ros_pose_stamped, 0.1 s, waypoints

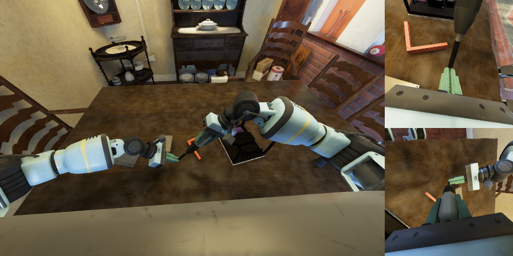R 427 -60 214, 0 57 -82, 1 82 57, 33. L 426 57 67, 0 -72 -70, -100 0 0, 2. Base. Camera 145 -5 630, 64 -4 -77, -6 -100 0
right_pose: {position: {x: 0.4265, y: -0.0603, z: 0.2139}, orientation: {x: 0.004, y: 0.954, z: 0.300, w: 0.000}}
right_gripper: {position: 0.0326}
left_pose: {position: {x: 0.4261, y: 0.0572, z: 0.0669}, orientation: {x: 0.651, y: -0.652, z: 0.275, w: 0.276}}
left_gripper: {position: 0.0018}
base: {forward: 0.0000, left: 0.0000, turn_left: 0.000}

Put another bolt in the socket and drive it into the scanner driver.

right_pose: {position: {x: 0.4255, y: -0.0609, z: 0.2161}, orientation: {x: 0.006, y: 0.955, z: 0.295, w: 0.003}}
right_gripper: {position: 0.0223}
left_pose: {position: {x: 0.4265, y: 0.0538, z: 0.0703}, orientation: {x: 0.649, y: -0.650, z: 0.279, w: 0.279}}
left_gripper: {position: 0.0000}
base: {forward: 0.0000, left: -0.0004, turn_left: 0.000}
